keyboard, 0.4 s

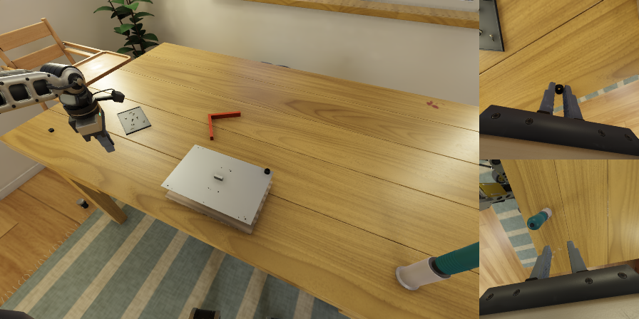R 441 253 119, 0 100 0, 42 0 91, 30. L -388 443 428, 0 100 0, 42 0 -91, 16. Base. Head 5 50. Camera 534, 0 77 64, 100 0 0

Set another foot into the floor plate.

L> d39 r14 s23 x16
